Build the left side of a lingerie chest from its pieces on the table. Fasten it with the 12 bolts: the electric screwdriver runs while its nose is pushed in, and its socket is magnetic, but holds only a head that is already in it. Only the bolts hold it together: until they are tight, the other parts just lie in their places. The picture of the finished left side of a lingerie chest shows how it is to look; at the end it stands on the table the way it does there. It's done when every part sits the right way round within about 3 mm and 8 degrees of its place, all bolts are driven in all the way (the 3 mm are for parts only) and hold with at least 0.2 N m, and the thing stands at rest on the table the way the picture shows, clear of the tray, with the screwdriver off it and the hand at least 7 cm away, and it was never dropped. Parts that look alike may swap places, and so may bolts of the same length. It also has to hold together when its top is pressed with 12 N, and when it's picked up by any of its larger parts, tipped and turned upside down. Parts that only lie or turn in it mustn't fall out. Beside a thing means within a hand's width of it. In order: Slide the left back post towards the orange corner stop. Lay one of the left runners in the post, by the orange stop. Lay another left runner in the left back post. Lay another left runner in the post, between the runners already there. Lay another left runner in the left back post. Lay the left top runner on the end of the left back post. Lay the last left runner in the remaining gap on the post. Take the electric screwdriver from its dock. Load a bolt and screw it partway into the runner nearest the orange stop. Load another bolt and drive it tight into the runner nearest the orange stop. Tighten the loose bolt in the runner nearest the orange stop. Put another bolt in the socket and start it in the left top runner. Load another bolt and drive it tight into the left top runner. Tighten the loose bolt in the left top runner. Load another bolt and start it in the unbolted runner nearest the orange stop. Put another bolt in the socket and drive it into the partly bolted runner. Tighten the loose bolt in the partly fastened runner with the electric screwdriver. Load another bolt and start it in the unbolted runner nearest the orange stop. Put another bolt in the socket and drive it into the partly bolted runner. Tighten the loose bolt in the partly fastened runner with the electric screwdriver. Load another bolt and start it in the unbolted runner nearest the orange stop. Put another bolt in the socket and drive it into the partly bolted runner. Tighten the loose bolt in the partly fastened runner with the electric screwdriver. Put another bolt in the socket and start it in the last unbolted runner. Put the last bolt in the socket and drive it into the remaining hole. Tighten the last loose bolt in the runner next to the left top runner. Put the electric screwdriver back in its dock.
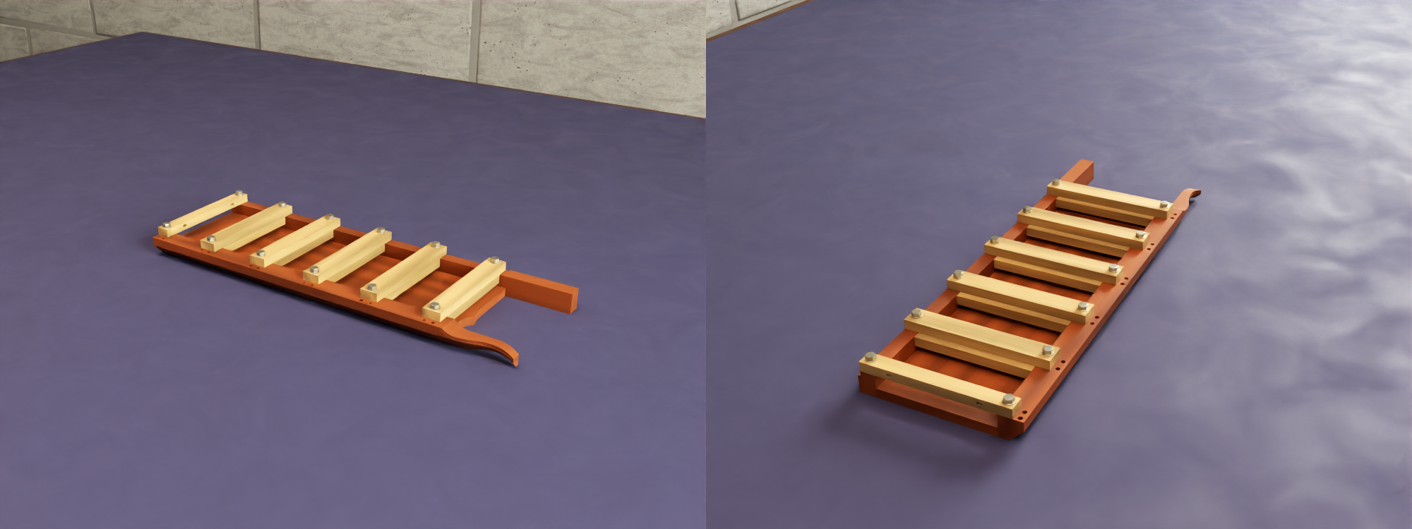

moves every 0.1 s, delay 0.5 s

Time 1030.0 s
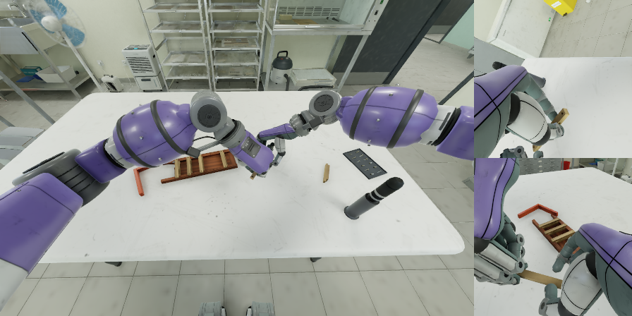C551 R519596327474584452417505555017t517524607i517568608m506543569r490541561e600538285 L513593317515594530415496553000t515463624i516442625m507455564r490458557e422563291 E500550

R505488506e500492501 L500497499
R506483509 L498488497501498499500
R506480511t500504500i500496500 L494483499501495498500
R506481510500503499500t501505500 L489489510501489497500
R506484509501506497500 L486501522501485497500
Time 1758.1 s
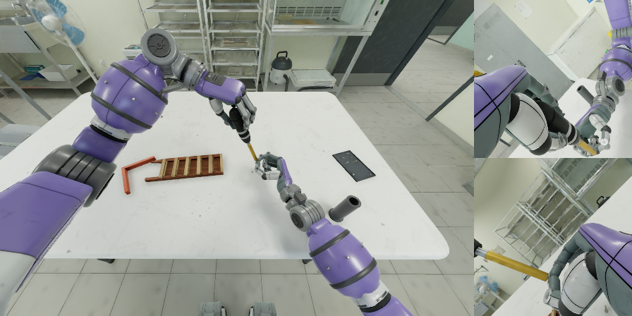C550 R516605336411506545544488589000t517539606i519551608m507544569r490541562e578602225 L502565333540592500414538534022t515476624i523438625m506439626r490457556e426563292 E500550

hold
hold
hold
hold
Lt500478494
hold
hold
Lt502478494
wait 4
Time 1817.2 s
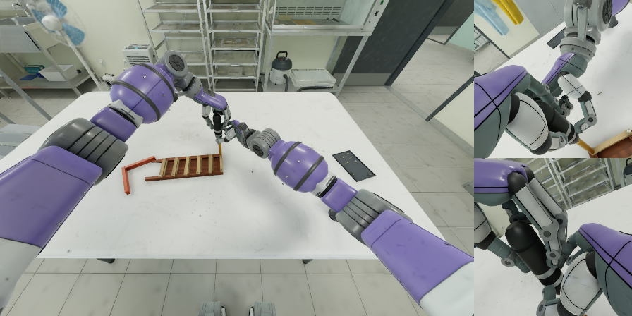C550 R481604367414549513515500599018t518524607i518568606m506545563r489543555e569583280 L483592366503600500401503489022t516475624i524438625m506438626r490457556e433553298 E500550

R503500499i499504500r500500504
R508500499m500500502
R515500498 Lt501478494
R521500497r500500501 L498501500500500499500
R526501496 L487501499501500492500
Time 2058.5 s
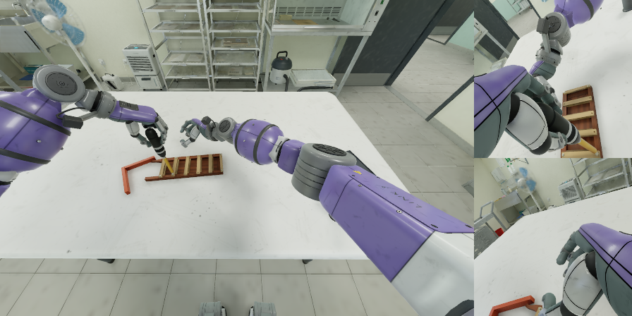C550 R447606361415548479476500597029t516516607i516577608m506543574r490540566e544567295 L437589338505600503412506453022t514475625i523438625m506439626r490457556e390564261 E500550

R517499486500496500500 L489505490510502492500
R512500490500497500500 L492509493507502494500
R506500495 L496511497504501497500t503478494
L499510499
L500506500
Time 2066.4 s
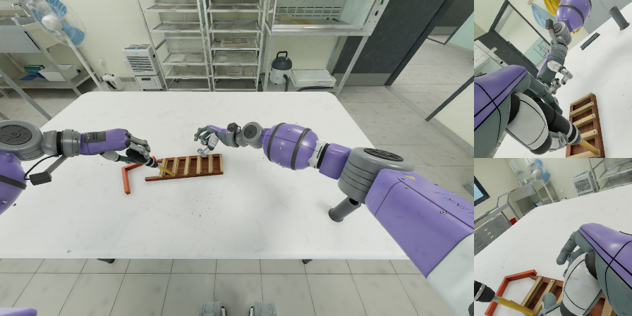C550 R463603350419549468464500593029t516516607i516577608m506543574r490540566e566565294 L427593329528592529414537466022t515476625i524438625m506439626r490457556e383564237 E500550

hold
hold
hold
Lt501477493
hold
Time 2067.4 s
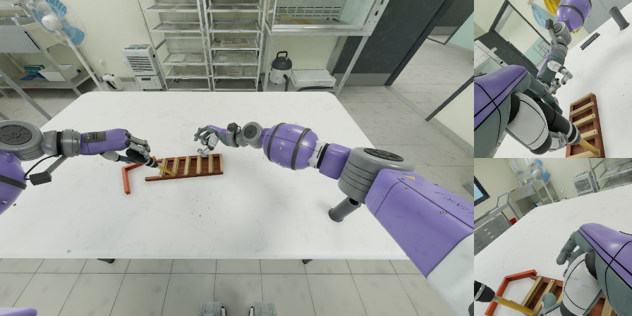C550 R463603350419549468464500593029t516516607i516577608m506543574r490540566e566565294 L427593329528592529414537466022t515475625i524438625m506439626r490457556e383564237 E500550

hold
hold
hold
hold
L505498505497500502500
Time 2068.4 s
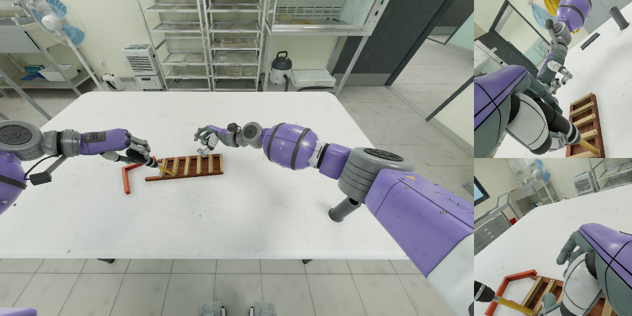C550 R463603350419549468464500593029t516516607i516577608m506543574r490540566e566565294 L427593330527592528413536465022t515475625i524438625m506439626r490457556e383564238 E500550

L514498514490500509500
L507498507
hold
hold
hold
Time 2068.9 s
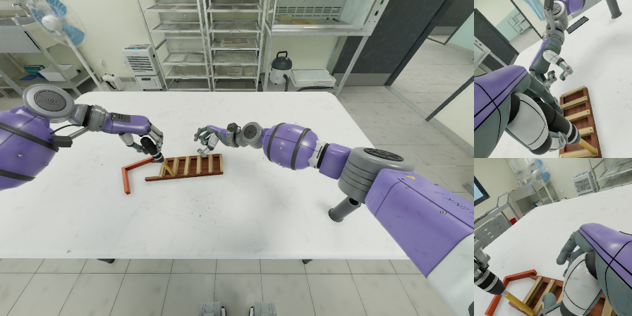C550 R462603350419549468464500593029t516516607i516577608m506543574r490540566e565565294 L435591338507600505409508460022t515475625i524438625m506439625r490457556e390562261 E500550

hold
hold
hold
hold
Lm500511495
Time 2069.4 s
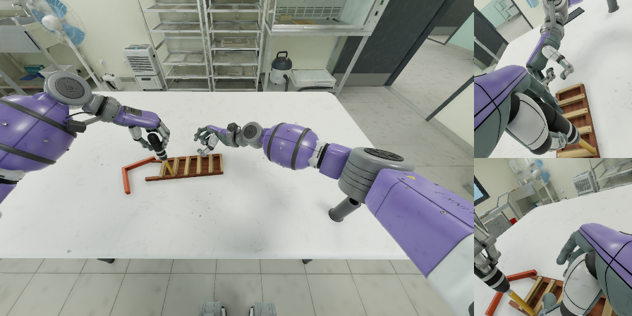C550 R463603350419549468464500593029t516516607i516577608m506543574r490540566e566565294 L437591340503600501409503460022t515475625i524438625m506439625r490457556e392561265 E500550

hold
hold
hold
hold
hold
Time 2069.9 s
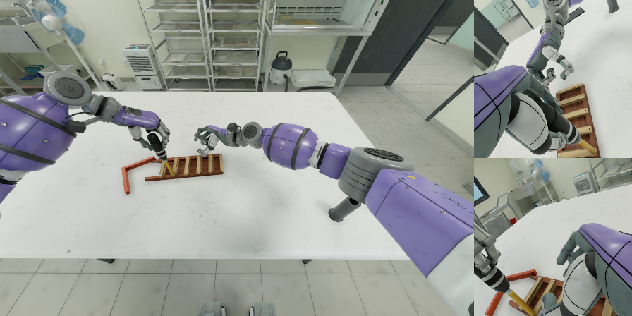C550 R463603350419549468464500593029t516516607i516577608m506543574r490540566e566565294 L437590340503600501409503460022t515475625i524438625m506439625r490457556e392561265 E500550

hold
hold
hold
hold
hold
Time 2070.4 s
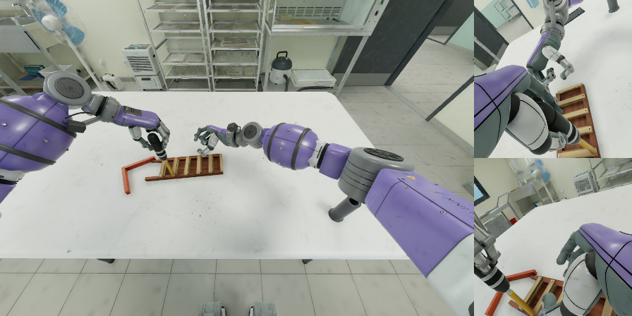C550 R463603350419549468464500593029t516516607i516577608m506543574r490540566e566565294 L437590340503600501409503460022t515475625i524438625m506439626r490457556e392561264 E500550

hold
hold
hold
hold
hold
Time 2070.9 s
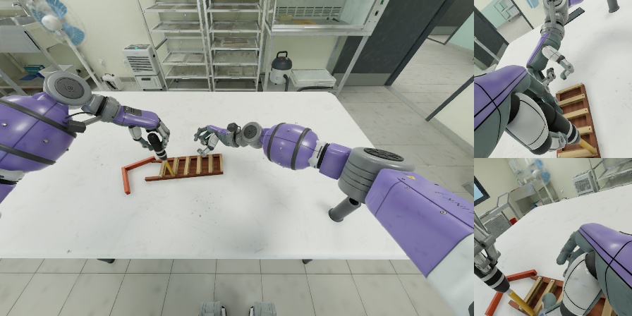C550 R463603350419549468464500593029t516516607i516577608m506543574r490540566e566565294 L437590340503600501409503460022t515475625i524438625m506439626r490457556e392561264 E500550

hold
hold
hold
hold
hold
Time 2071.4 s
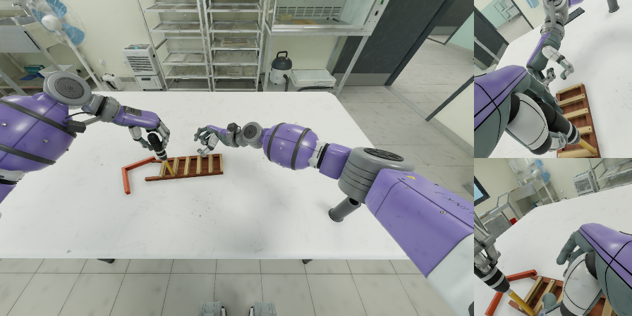C550 R463603350419549468464500593029t516516607i516577608m506543574r490540566e566565294 L437590340503600501409503460022t515475625i524438625m506439626r490457556e392561264 E500550

hold
hold
hold
hold
hold
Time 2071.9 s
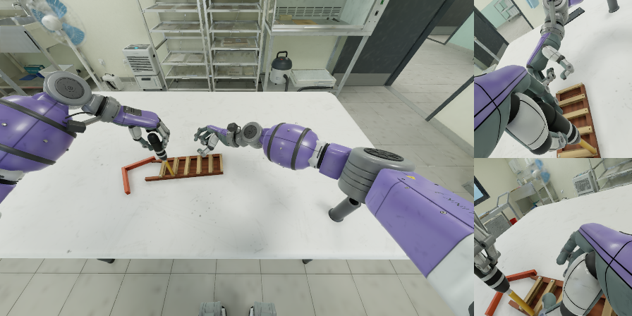C550 R463603350419549468464500593029t516516607i516577608m506543574r490540566e566565294 L437590340503600501409503460022t515475625i524438625m506439626r490457556e392561264 E500550

hold
hold
hold
hold
hold
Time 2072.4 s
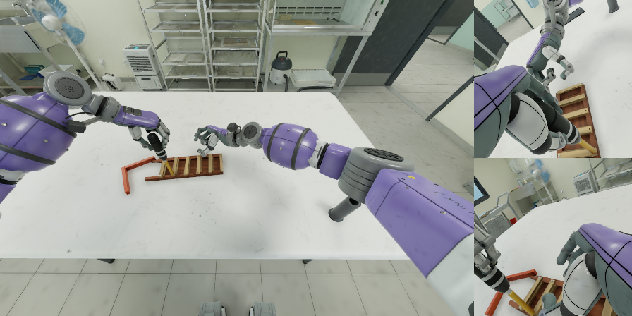C550 R463603350419549468464500593029t516516607i516577608m506543574r490540566e566565294 L437590340503600501409503460022t515475625i524438625m506439626r490457556e392561264 E500550

hold
hold
hold
hold
hold
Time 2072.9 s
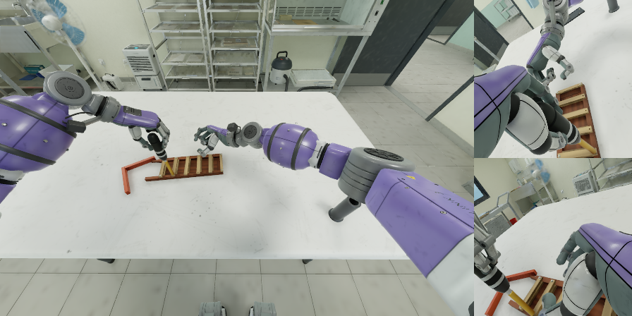C550 R463603350419549468464500593029t516516607i516577608m506543574r490540566e566565294 L437590340503600501409503460022t515475625i524438625m506439626r490457556e392561264 E500550

hold
hold
hold
R495500498e497496503
R486499495 L501500500
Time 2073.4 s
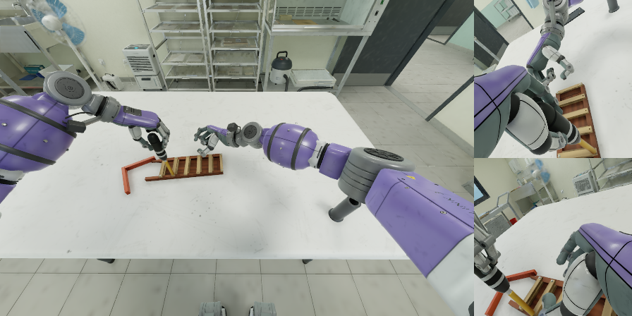C550 R463603350419549468464500593029t516516607i516577608m506543574r490540566e566565294 L437590340503600501409503460022t515475625i524438625m506439626r490457556e392561264 E500550

R474498491 L501501500
R467498488499500500500
R463497486
R464497485
R467497487
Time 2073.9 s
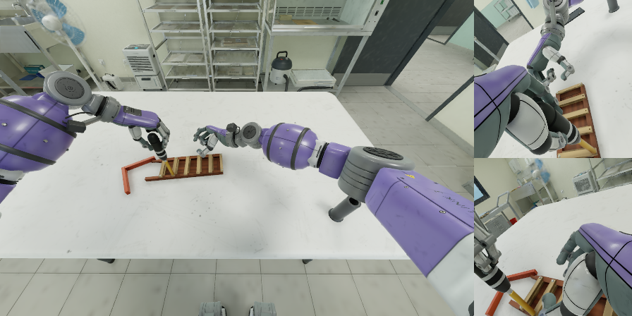C550 R461603349419549468464500593029t516516607i516577608m506543574r490540566e565564294 L437590340503600501409503460022t515475625i524438625m506439626r490457556e392561264 E500550

R471499490
R479500494
R490500497
hold
L500500500
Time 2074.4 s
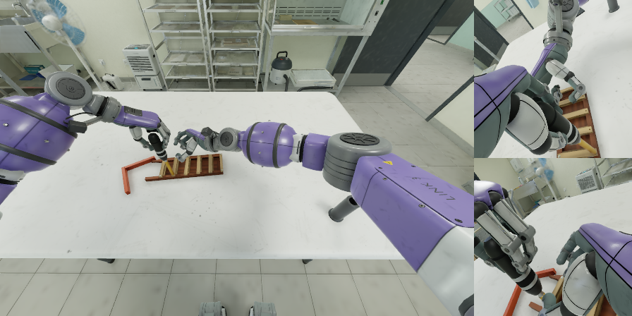C550 R442601342419548468463501593029t516516607i516577608m506543574r490540566e553558299 L437591340503600501409503460022t515475625i524438625m506439625r490457556e392562265 E500550

hold
R499500500t500503500i500498500
R495500497500500501500t500504499i500498499
R491500495t500510498i501491498m500500498r500500498
R493501496t501516496i502485495m500500497r500500497
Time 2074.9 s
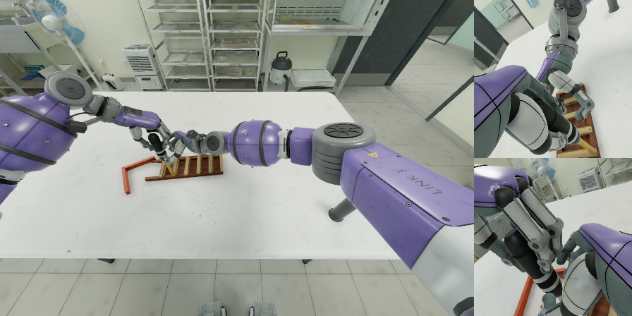C550 R437601340419549468464501593029t516516607i516577608m506543574r490540566e548555300 L437591340503600501409503460022t515475625i524438625m506439625r490457556e392562265 E500550

Rt502517495i503484494m500500497
R500500500t501494501i499505502m500500502r500500502
Rt500494501i500500502
Rt500503499i501493499m500500501r501500500
Rt501514495i503483493m500500497r500500497
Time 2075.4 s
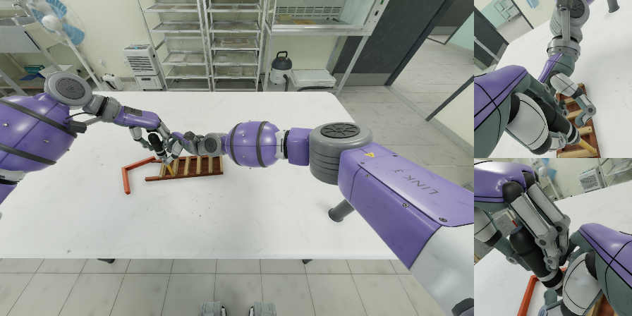C550 R435601339418548468463500593015t516526605i517569606m506543572r490540564e546555300 L437591340503600501409503460022t515475625i524438625m506439625r490457556e392562265 E500550

Rt502519493i504481491
R500500500t502518493i504480490m500500497r500500497 L500499500
Rt502519493m500500497r500500497
Rm500500497
Rt502520491m500500497r500500497 Lt503478494m499512495
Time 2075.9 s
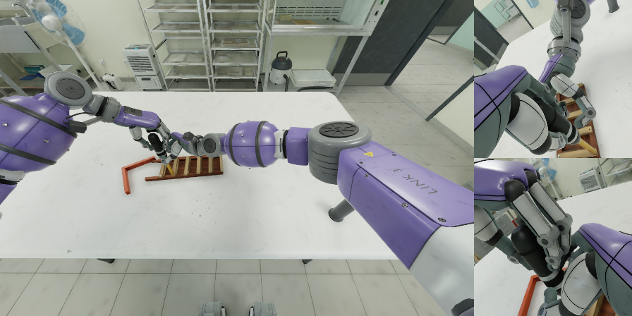C550 R435601339418548468464500593014t517525606i518566607m506543573r490540564e546555300 L437591340503600501409503460022t515475625i524438625m507439626r490457556e392562265 E500550

Rm500500497r500501497
Rm500500497
Ri504480489m500500497r500501498
Rm500501498r500501498
Rm500501498
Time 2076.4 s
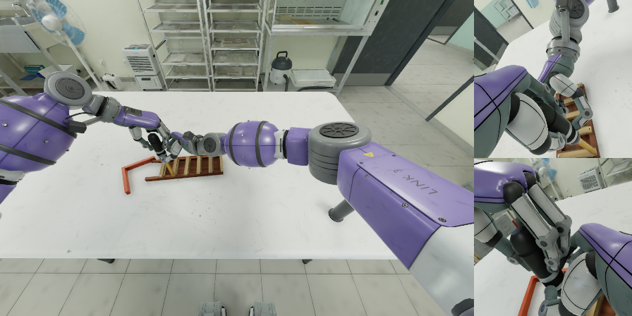C550 R435601339418548468463500593014t517526607i517566607m506543568r490540560e546555300 L437591340503600501409503460022t514475624i524438625m507438626r490457556e392562264 E500550

Rr500501499 Lt503477493
Rm500501499
Rr500501500 L500500500
hold
hold
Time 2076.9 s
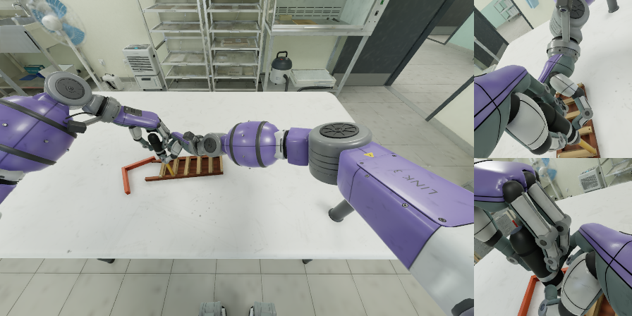C550 R435601339418548468463500593014t517526607i519566608m506544564r490542556e546555300 L437591340503600501409503460022t515476625i524438625m506439626r490457556e392562265 E500550

hold
hold
hold
hold
hold
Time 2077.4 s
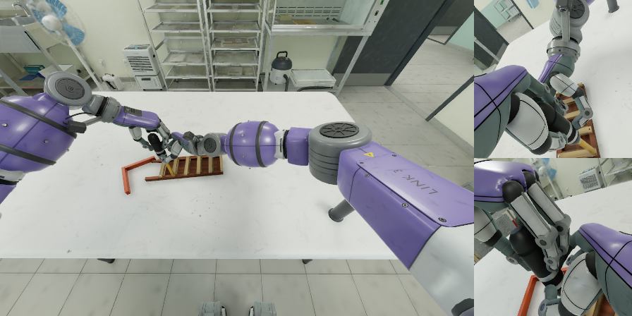C550 R435601339418548468463501593014t517526607i519566608m506545563r490543556e546555300 L437591340503600501409503460022t515475625i524438625m506439626r490457556e392562264 E500550

hold
Rt502519491
hold
hold
hold
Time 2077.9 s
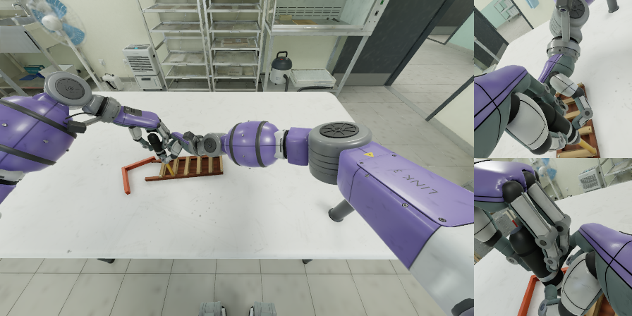C550 R435601339418548468463501593014t517526607i519566608m506545563r490543556e546555300 L437591340503600501409503460022t515475625i524438625m506439626r490457556e392562264 E500550

hold
hold
hold
hold
hold
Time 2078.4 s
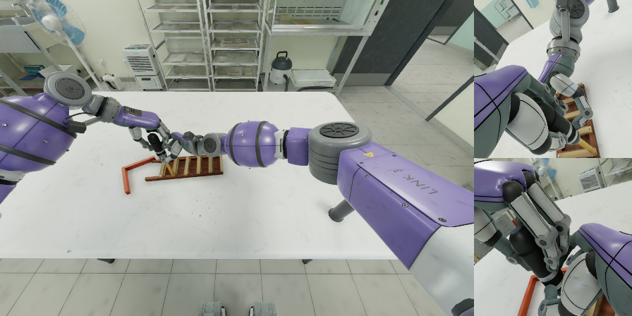C550 R435601339418548468463500593014t517526607i519566608m506545563r490543556e546555300 L437591340503600501409503460022t515475625i524438625m506439626r490457556e392562264 E500550

hold
hold
hold
hold
hold
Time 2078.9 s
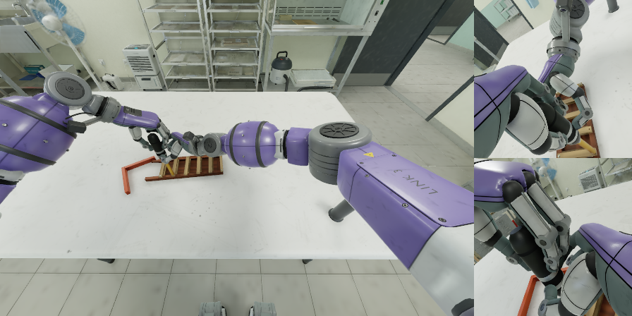C550 R435601339418548468463500593014t517526607i519566608m506545563r490543556e546555300 L437591340503600501409503460022t515475625i524438625m506439626r490457556e392562264 E500550

R500503500 L501502500
R500506500 L501504500
R500509499 L501506500
R499510499 L500506500
R498508499
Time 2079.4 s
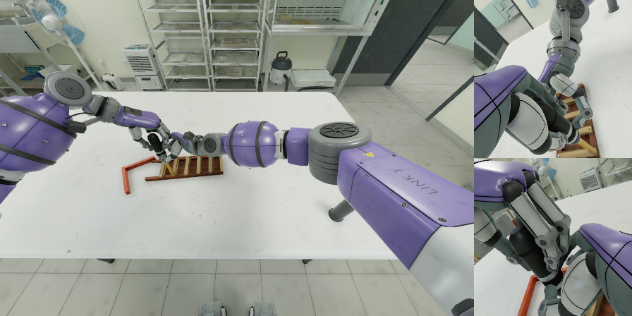C550 R435601339418548468463500593014t517526607i519566608m506545563r490543556e546555300 L437591340503600501409503460022t515475625i524438625m506439626r490457556e392562264 E500550

Lt504477493
hold
R499507499
R499508499
L501504500
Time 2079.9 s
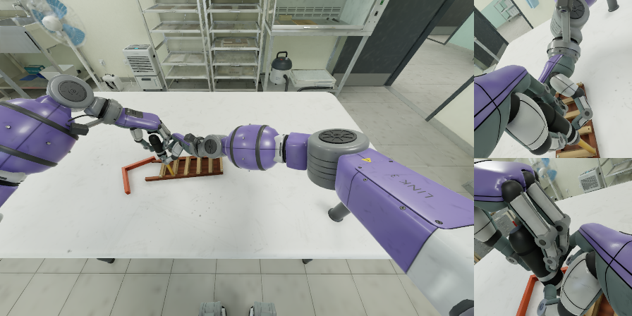C550 R435603339418547468464500593015t519526607i520566607m506545563r490543556e546558299 L437592340503600501409504460022t514476624i524438625m506439625r490457556e392562264 E500550

hold
R499508499 L501504500t505476493
hold
hold
Lt506476493
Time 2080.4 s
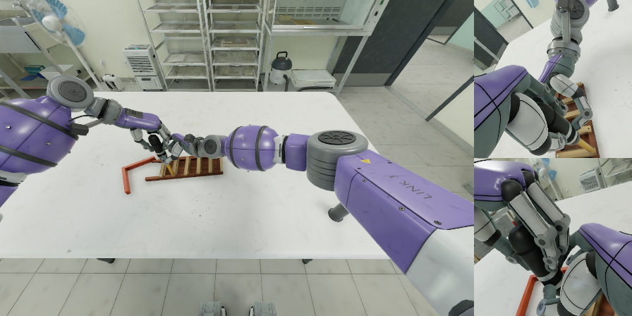C550 R435603340418547468464499593015t519526607i520566607m506545563r490543556e546559299 L437592340503600501409503460022t514476624i524439625m506439625r490457556e392562264 E500550

hold
hold
hold
hold
hold
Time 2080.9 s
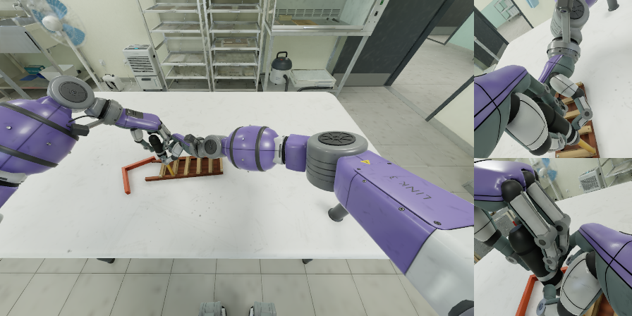C550 R435603340418548468464499593015t519526607i520566607m506545563r490543556e546559299 L437592340503600501409503460022t514476624i524439625m506439625r490457556e392562264 E500550

R499505499i502480490 L500501500
R499502501i502479488 L501499499m500509496
R499501502t503518494i503478487 L501498499t500476493
R499501500t502519491i504479488 L500497500
Ri504480489 Lt504476493
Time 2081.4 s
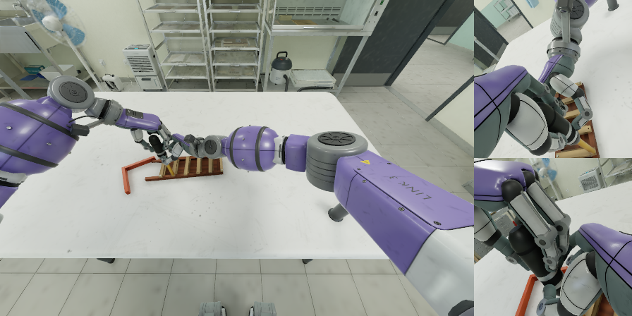C550 R435603339418548468463500593015t518526606i520566608m506545563r490543556e546559299 L437592340503600501409503459022t517476625i524438625m506440625r490457556e392562264 E500550

R499502499t501520490
R499502500
Lt503476493
R499502500
hold
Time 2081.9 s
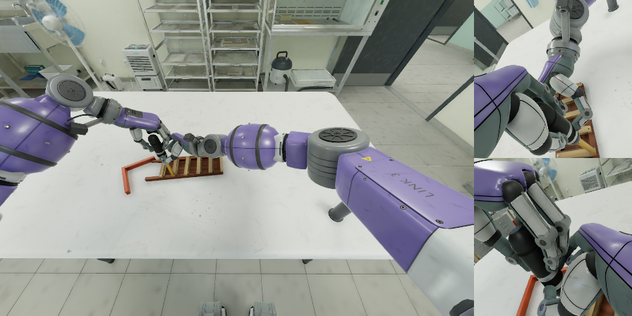C550 R435603339418548468463500593015t519526607i520565608m506545563r490543556e546557299 L437592340503600501409503460022t516476624i524438625m506439625r490457556e392562264 E500550

hold
hold
L501500500
Rt500520490
Lt502476493
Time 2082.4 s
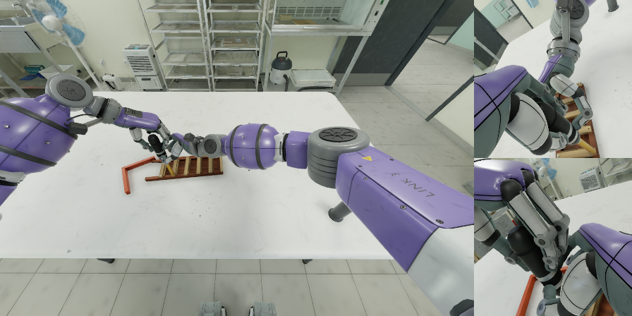C550 R435603339418548468463500593015t519526607i519565608m506545563r490543556e546557299 L437592340503600501409503460022t516476624i524438625m506439625r490457556e392562264 E500550

hold
hold
Li499508497
hold
hold
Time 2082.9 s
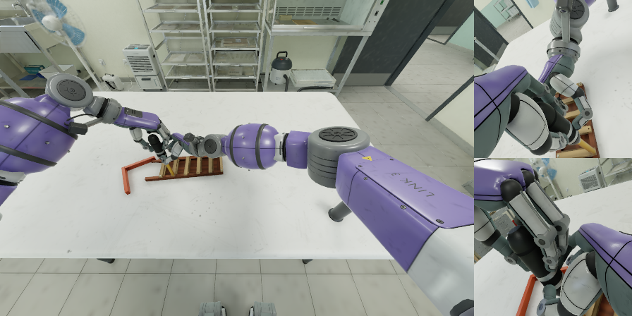C550 R435603339418548468463500593015t519526607i519566608m506545563r490543556e546557299 L437592340503600501409503460022t516476624i524438625m506439625r490457556e392562264 E500550

hold
hold
hold
hold
Rt499520490
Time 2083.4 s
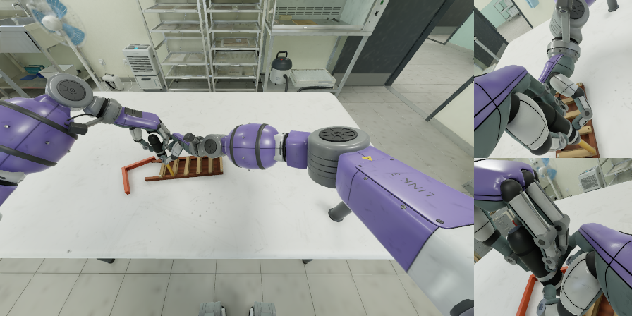C550 R435603339418548468463500593015t519526607i519566608m506545563r490543556e546557300 L437592340503600501409503459022t516476624i524438625m506439625r490457556e392562264 E500550

hold
hold
hold
hold
Li498508498
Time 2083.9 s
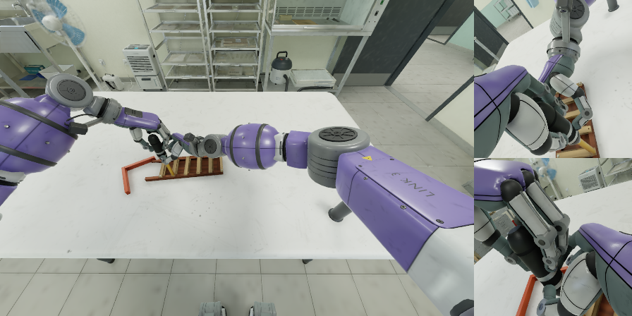C550 R435603339418548468463500593015t519526607i519566608m506545563r490543556e546557300 L437592340503600501409503459022t516476624i524438625m506439625r490457556e392562264 E500550

hold
hold
hold
hold
hold
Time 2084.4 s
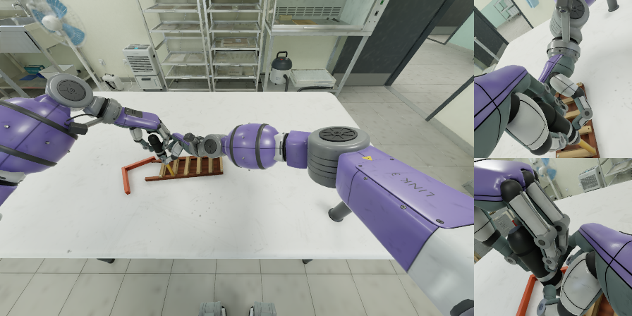C550 R435603339418548468463500593015t519526607i519566608m506545563r490543556e546557300 L437592340503600501409503459022t516476624i524438625m506439625r490457556e392562264 E500550

hold
hold
hold
hold
hold
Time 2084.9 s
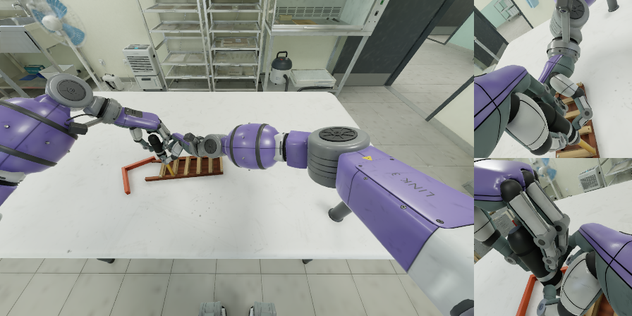C550 R435603339418548468463500593015t519526607i519566608m506545563r490543556e546557300 L437592340503600501409503460022t516476624i524438625m506439625r490457556e392562264 E500550

hold
hold
hold
hold
hold
